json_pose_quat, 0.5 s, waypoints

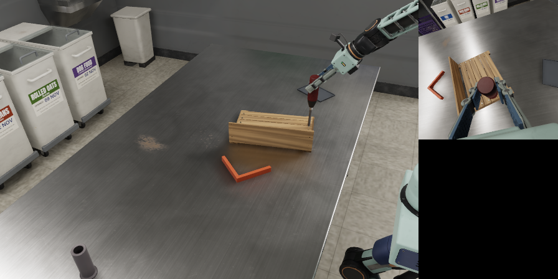R 442 -427 208, 64 1 -76, 1 -100 -1, 36. Base. Camera 194 787 859, 41 -69 -59, -88 -46 -6
{"arm": {"position": [0.442, -0.427, 0.208], "rotation": [0.005, -0.939, -0.002, -0.343], "gripper": 0.036}, "base": [0.000, 0.000, 0.000]}

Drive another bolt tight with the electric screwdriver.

{"arm": {"position": [0.442, -0.427, 0.204], "gripper": 0.000}}
